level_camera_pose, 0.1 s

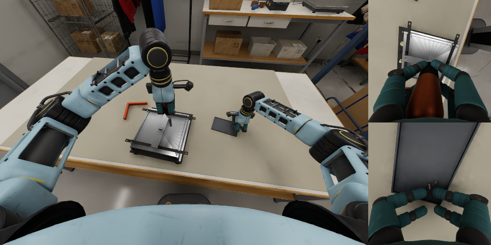R 311 617 398, 0 100 0, 4 0 100, 8, tips 19 -12 109, 19 12 109, -19 15 111, -19 -12 109. L -62 356 307, 2 100 5, 0 5 -100, 5, tips 22 9 128, 19 -11 129, -19 -2 129, -19 8 130. Base. Head 0 55. Camera 620, 0 82 57, 100 0 0
R578654350500600500504500600008t500500500i500500500m500500500r500500500 L484589327502600505500505400005t500500500i500500500m500500500r500500500 B500500500 E500500

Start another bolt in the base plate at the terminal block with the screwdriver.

R578652350500600500504500600008m500498499r500501499 L484589327502600505500505400000t497486492i500527483m500526481r500469479
